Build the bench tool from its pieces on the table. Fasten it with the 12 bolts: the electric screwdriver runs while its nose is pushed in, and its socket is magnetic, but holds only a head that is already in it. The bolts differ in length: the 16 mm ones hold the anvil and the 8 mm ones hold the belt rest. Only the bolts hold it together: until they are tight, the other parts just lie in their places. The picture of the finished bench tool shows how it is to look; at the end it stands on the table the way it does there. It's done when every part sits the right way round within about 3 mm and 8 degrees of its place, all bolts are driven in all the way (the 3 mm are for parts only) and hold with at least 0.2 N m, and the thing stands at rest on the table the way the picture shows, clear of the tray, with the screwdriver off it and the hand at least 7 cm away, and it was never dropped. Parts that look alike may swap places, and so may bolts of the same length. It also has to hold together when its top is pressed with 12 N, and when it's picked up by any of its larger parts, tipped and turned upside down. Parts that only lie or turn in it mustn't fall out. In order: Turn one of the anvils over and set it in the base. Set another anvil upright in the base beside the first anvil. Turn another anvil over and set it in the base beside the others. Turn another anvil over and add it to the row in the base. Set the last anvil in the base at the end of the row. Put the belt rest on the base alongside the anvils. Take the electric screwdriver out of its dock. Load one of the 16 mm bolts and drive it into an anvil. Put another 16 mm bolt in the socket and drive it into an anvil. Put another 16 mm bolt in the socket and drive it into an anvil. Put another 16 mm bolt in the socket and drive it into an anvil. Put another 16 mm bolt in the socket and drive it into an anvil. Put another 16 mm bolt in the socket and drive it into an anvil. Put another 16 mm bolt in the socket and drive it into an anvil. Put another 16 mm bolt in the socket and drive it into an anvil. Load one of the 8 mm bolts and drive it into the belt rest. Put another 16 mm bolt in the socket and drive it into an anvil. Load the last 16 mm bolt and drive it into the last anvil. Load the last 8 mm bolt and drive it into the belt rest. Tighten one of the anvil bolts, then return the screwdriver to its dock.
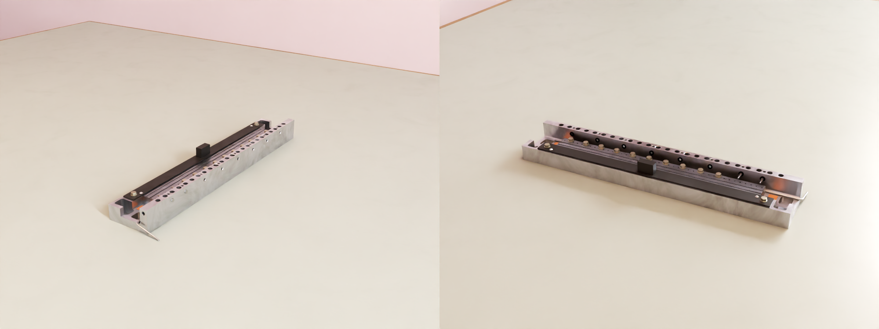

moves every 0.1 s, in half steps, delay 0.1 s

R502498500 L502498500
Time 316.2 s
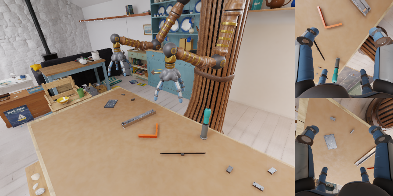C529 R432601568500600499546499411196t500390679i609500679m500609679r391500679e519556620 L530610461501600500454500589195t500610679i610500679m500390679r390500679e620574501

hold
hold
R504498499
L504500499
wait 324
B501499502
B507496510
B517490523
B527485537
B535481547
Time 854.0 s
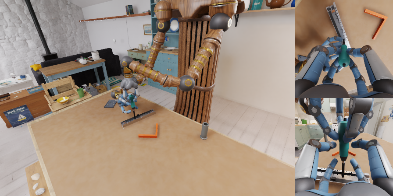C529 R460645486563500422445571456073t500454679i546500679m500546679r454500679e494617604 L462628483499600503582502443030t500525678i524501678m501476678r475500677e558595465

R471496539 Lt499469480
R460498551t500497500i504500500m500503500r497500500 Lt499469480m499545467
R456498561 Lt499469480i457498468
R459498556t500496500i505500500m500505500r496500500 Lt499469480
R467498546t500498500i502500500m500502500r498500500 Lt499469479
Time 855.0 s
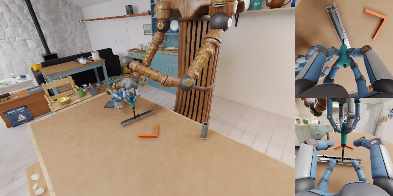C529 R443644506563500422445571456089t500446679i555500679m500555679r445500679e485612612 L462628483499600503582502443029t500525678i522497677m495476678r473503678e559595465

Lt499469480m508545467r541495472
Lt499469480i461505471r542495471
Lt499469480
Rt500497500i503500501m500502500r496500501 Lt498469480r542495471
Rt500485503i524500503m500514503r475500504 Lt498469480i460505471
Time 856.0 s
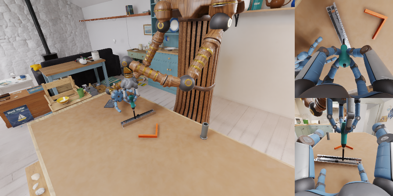C529 R443644506563500422445571455182t500399681i626500671m500600681r373500671e485612612 L462628483499600503582502443029t500525678i523499678m498476678r474501678e559595465

Rt500496499i511500491m500503499r488500491 Lt498469479
Rt500498499i509500493 Lt498469479i458503468m503545466r540497472
Lt498469480i455498467m496545466r536502475
Rt500501500 Lt498469480i454496466r534505476
Lt498470480i454495466m492545466
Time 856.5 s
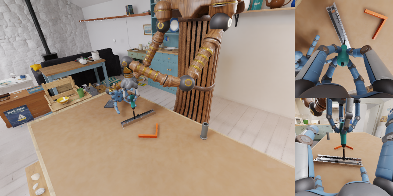C529 R443644506563500422445571455196t500390679i646500657m500610679r354500658e485612612 L462628484499600503582502443028t500524677i527505679m508476678r479495676e558595465

Lt499469480i454495466r534506476
Lt499469480i454495466m493545466
Lt499469480i454495466m493545466
R503498503502500502500t500505500m500496500 L504494501t499469480i454495466r535505475e496494491
R497498507505500503500t500506500m500495500 L504488501t499469480m494545466r536505475
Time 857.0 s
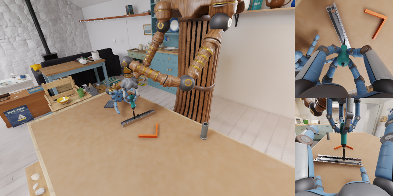C529 R443644506563500422445571455196t500390679i646500658m500610679r354500658e485612612 L462628483499600503582502443029t500525678i526503679m504476678r477497677e559595465

R490498512509500506500t500505500m500492500 L504480499t499469480i455495466e492482481
R486498519514500507500t500503500m500496500 L502474502t499469480m495545466r536505475e491476475
R481500525517500511500t500506500m500494499 L502468500t499469480e490472471
R477502527521500512500t500509500m500491499 L502458500t499469480i455496467r537504474e486464462
R476500530523500513500t500509500m500489500 L502442500t499469480e480450453
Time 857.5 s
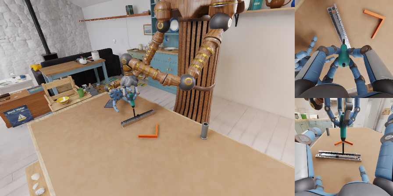C529 R440645510562511423441571463182t500399679i646500658m500600679r354500658e484610616 L462623484499600503582502443029t500525678i525501678m501476678r475500678e557591460

R476500532523500513500t500508500m500489500 L502424500t499469480i457497468e474434446
R476502530523500513500t500506500m500493500 L498412502t499469480i459501469m503545466r540499473e468420445
R476502530524500515500t500505500m500491500 L494406509t499469480i463504472m510545466r542495473e461414453
R476502530524500515500t500506500m500493500 L486404519t499470480i464506473m512544466r542493472e456408464
R476502530523500513500t500507500m500489500 L477404527500500500500t498470480i464507473r542493472e451396470
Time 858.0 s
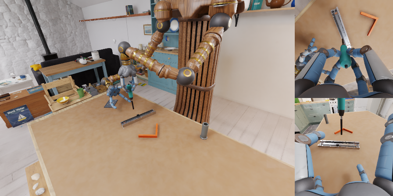C529 R432647519559536428432570479155t500412679i646500658m500586679r354500658e479606623 L461604484499600502582502443028t500524678i519495676m491476678r471506679e551573446

R476502530523502513500t500508500m500488500 L474408530t498470480m511545466r544493470e451382472
R476502530523502513500t500508500m500488500 L476410530498500500500t498469480i463506472r544493470e455374473
R476500530523500513500t500507500m500488500 L478408529t498469480m510545466e461368480
R476500530522500516500t500507500m500489500 L480406529500502502500t498469480i461506471r543494471e465366489
R476500532522502516500t500507500m500488500 L478406529500502502500t498469480r542494471e469366498
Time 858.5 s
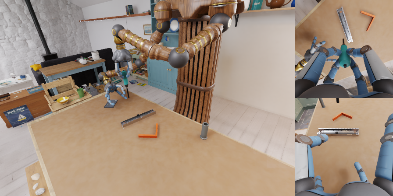C529 R424649527553558438423564494126t500423679i646500658m500569679r354500658e474601629 L454580492499600500582501443029t500524678i522498678m496476678r473502678e539542439

R476502532524502515500t500509500m500489500 L480416529500500502500t497469480i460505470e473378508
R474500530524502515500t500511500m500493500 L481426525t497469480e479394515
R475500528523502513500t500512500m500495500e474474514 L486440521500500502500t497469480i458501469m502545466r540498473e485414515
R477502527522504516500t500512500m500492500 L491454516t498469480i455497468m495545466r536503475e489434515
R477502527522504516500t500512500m500488497 L494464511t498469480i454494467m492545466r534506476
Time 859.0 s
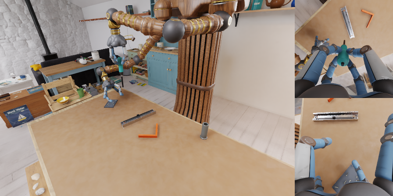C529 R416651536542577451415552508098t500438679i646500658m500555679r354500658e469594634 L447560499498600499582501443028t500524678i527505679m509476678r479495676e533510440

R476498530522502516500t500513499m500488494 L497468507500500502500t498469480m491545466
R478502529524502515500t500513494m500489491 L503486503t498469480i454494467r534506476
R477500527524504515500t500512489m500491489 Lt498469480i454494467m492545466r535506475
R477500527522502516500t500510488m500489490e475480509 Lt499469480i454494467
R478504529522502516500t500511490m500489494 Lt499469480i455494467m493545466
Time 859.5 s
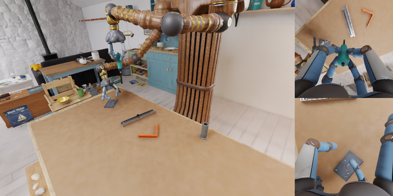C529 R408653544529590468409536520059t500459673i646500658m500538669r354500658e466589637 L446554501497600499582502443029t500524678i526503679m506476678r478497677e532505442

R478504531522504516500t500510494m500489497 Lt499469479i455494467r536505474
R480504529522504516500m500490499 Lt499469479
R480504529522504516500t500504499m500492499 L504496501t499469480m495545466
R479506527522502516500t500503500m500492500 Lt499469480
R479514525520502516500t500503500m500490500e483484495 Lt499469479i457496468m497545465r539503473
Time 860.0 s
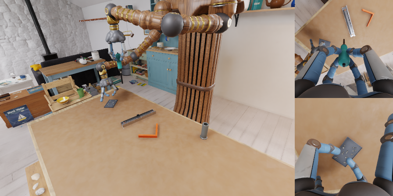C529 R401655553514598486406518529031t500472663i646500658m500523663r354500658e462585640 L446554501497600499582502443029t500525678i524500678m501476678r475500678e531506442

R484524522517502513500t500497500m500495500 Lt499469479i459498469r540501473
R493536514510502508500t500499500m500494499 Lt498469480i462503472m507545466r541496473
R499542504t500505500 Lt498470481i465506474m511545466r542493473
R502536502t500505500 Lt498470480i465507474m513545465r542492472
R504524501t500505500 Lt498470480i465507474m512545466r542492472
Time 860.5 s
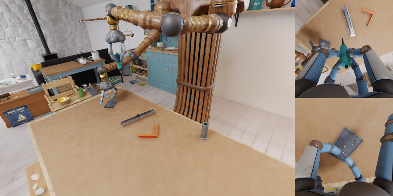C529 R396663558505600498405506532020t500474663i646500658m500513663r354500658e461585639 L446555501497600499582502443028t500524677i519494676m490476678r471506679e531506442

R504510501t500505500 Lt497470480i464507473r544492470
Rt500505500 Lt497470480i463506472m510545465
Rt500505500 Lt497470480
Rt500505500 Lt497469480i461506471r543493471
Rt500505500 Lt497469480
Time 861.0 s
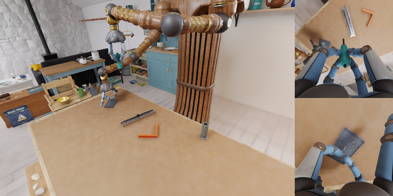C529 R396667558505600498405505532010t500483663i646500658m500512662r354500658e462586638 L446554501497600499582502443029t500524678i522497678m496476678r473502678e531506442

Rt500501499m500499499 Lt497469480
Rt500503497i498500502m500494496r503500502 Lt497469479
Rt500505496i494500505m500489493r506500506 Lt497469480i458501470r540498472
Rt500508495i490500508m500487491r508500506 Lt497469480i456496469m495545465r536503474
Rt500505496m500491494r508500506 Lt498470480i455494468m492545465r535506475
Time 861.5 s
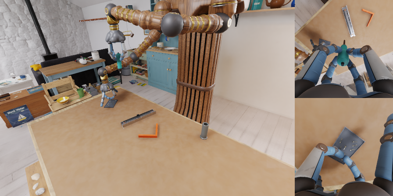C529 R396667558505600498405505532000t500489660i644500660m500507659r357500660e462586638 L446554501497600499582502443028t500524678i527505679m509476678r479495676e531506442

R502498500t500498503i506500495m500507505r494500495 Lt498470480i455493468m491545465
Rt500498503 Lt498469480i455493468m491545465r535506475
Lt498469480i455493468m491545465r535506475
Lt498469480r536506474
Lt498469480i456493468m492545465r536506474
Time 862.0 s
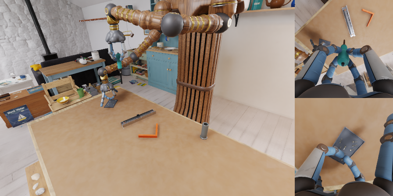C529 R396667558505600498405505532003t500488662i645500658m500511662r355500658e462586638 L446554501497600499582502443029t500524678i526503679m506476678r478497677e531506442

Lt498469479
Lt498469479r538505473
Lt498469479i457495469
Lt498469480i458496470
Lt498469480r539501474
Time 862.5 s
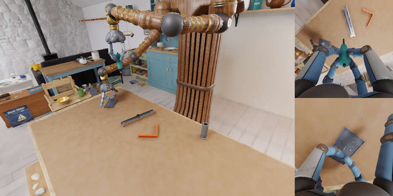C529 R396667558505600498405505532004t500488662i646500658m500512663r354500657e462586638 L446554501497600499582502443029t500525678i523499678m499476678r474501678e531506442

Lt498469480i462502472m505545466r541496473
Lt497470479i464505473m509545465r542493472
Lt497470480i465506474m511545465
Lt497470480i465506474r542492472
Lt497470480i465507473r543492471
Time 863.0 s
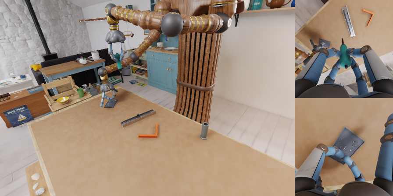C529 R396667558505600498405505532004t500488662i646500658m500512663r354500657e462586638 L446554501497600499582502443028t500524678i519495677m491476678r471505679e531506442

Lt497470480m510545465r544492470
Lt497470480r545492469
Lt496470480i463506473m509546465r544493469
Lt496469480
Lt496469480
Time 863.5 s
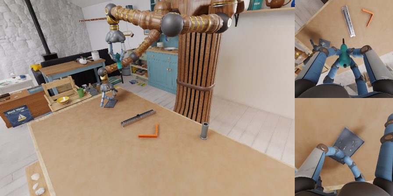C529 R396667558505600498405505532004t500488662i646500658m500512663r354500657e462586638 L446554501497600499582502443029t500525678i522499678m498476678r473501678e531506442

Lt497469480i459500471m500546465r541499471
Lt497470480i457496470m493545465r537504474
Lt497470480i456493470m490545465r535506475
Lt497470480r535507475
Lt498470480i456493469m490545464r536506474
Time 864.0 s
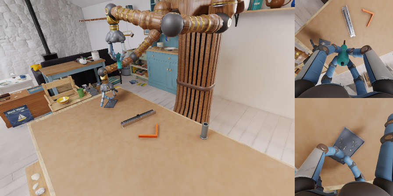C529 R396667558505600498405505532004t500488662i646500658m500512663r354500657e462586638 L446554501497600499582502443028t500524678i527505679m509476678r479495676e531506442

Lt498469480i456493469m491545465r536506473
Lt498469480m491545465r537506473
Lt498469480i457493470
Lt498469480
Lt498469480m493546465r538505473
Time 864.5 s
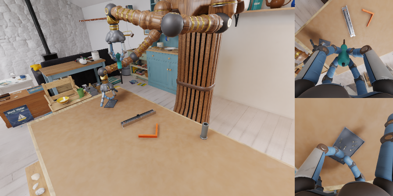C529 R396667558505600498405505532004t500488662i646500658m500512663r354500657e462586638 L446554501497600499582502443029t500525678i526502679m504476678r477498678e531506442

Lt498469480
R504502499 Lt498469480
R504518499e494500491 Lt498469480r539502474
R502532500 Lt498469479i462499472r540499473
R502536498 Lt497469480i465503474m507545465r542495472
